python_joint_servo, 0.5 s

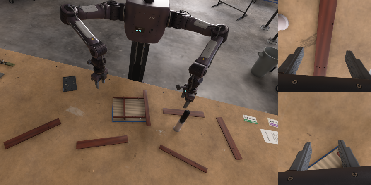R joints 103 54 -115 107 -74 3 81, 457 -261 142, 1 0 -100, -87 50 -1, 49. L joints 108 48 -125 89 -67 12 42, 525 315 138, 1 0 -100, -100 -4 -1, 78. Torso joints 730. Base. Camera 1231 -79 1038, -63 7 -77, -4 99 12
right.servo_j([1.796, 0.945, -2.006, 1.865, -1.290, 0.044, 1.418])
right.gripper.move(0.049)
left.servo_j([1.877, 0.845, -2.188, 1.551, -1.177, 0.209, 0.726])
left.gripper.move(0.078)
torso.move(0.730)
base.move(0.000, 0.000, 0.000)

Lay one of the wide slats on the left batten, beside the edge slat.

left.servo_j([1.930, 0.974, -2.241, 1.420, -1.221, 0.244, 0.437])
